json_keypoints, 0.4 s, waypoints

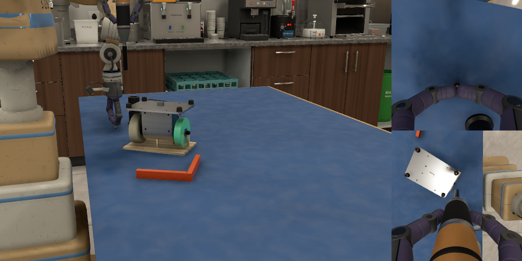R 303 -119 1118, 0 0 -100, -99 12 0, 30, tips 0 -24 146, 0 23 146. L 281 69 774, 0 0 -100, -21 98 0, 0, tips 0 8 130, 0 -7 130. Base. Camera 157 -1307 1139, 27 92 -27, 96 -28 0
{"right": {"points": [302.8, -118.5, 1238.3, 327.4, -121.7, 1118.2, 277.9, -115.6, 1118.3], "thumb": [0.0, -23.6, 146.2], "index": [0.0, 22.9, 146.5]}, "left": {"points": [280.7, 69.1, 893.8, 279.0, 78.7, 773.7, 283.1, 59.2, 773.8], "thumb": [0.0, 7.8, 129.6], "index": [0.0, -7.3, 130.4]}, "base": [0.0, 0.0, 0.000]}

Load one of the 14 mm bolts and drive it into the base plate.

{"right": {"points": [303.1, -117.5, 1240.3, 320.5, -120.0, 1120.3, 285.6, -115.7, 1120.3], "thumb": [0.0, 1.5, 135.4], "index": [0.0, -12.1, 128.5]}, "left": {"points": [280.9, 69.0, 891.8, 279.3, 78.8, 771.8, 282.8, 59.1, 771.8], "thumb": [0.0, 6.3, 128.8], "index": [0.0, -5.0, 129.4]}, "base": [0.0, -0.6, 0.000]}
